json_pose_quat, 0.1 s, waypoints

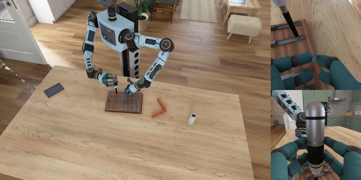R 322 310 182, -34 94 1, 94 34 0, 26, tips 19 -21 130, 19 21 131, -19 21 131, -19 -21 131. L 247 354 56, 29 -65 -70, -91 -41 0, 0, tips 1 -1 132, 19 -13 105, -19 -13 106, -19 13 106. Base. Camera 826 1068 1166, -44 -46 -77, -72 70 -1
{"right": {"position": [0.322, 0.310, 0.182], "rotation": [0.582, -0.404, -0.574, -0.410], "gripper": 0.026, "thumb": [0.019, -0.021, 0.130], "index": [0.019, 0.021, 0.131], "middle": [-0.019, 0.021, 0.131], "ring": [-0.019, -0.021, 0.131]}, "left": {"position": [0.247, 0.354, 0.056], "rotation": [0.208, 0.776, -0.499, 0.323], "gripper": 0.000, "thumb": [0.001, -0.001, 0.132], "index": [0.019, -0.013, 0.105], "middle": [-0.019, -0.013, 0.106], "ring": [-0.019, 0.013, 0.106]}, "base": [0.000, 0.000, 0.000]}

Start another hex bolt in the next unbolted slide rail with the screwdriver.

{"right": {"position": [0.321, 0.309, 0.178], "rotation": [0.580, -0.401, -0.580, -0.408], "gripper": 0.011, "thumb": [0.018, -0.001, 0.122], "index": [0.018, -0.012, 0.114], "middle": [-0.020, -0.011, 0.116], "ring": [-0.020, 0.012, 0.115]}, "left": {"position": [0.247, 0.354, 0.055], "thumb": [0.001, -0.001, 0.133]}, "base": [-0.001, 0.001, 0.000]}
